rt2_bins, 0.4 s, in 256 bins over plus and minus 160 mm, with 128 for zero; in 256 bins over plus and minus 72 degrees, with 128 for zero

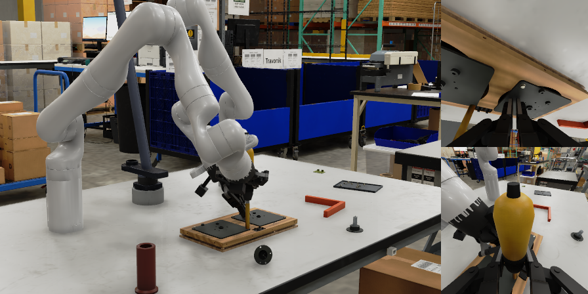R 461 -44 911, -44 76 -49, 86 50 1, 31. L 392 18 813, 44 25 -86, -49 87 0, 5. Camera 1469 -1156 1275, -69 70 -18, 71 71 1

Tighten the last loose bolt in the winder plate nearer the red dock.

0 128 128 128 128 128 128 255 128 128 128 128 128 128 234
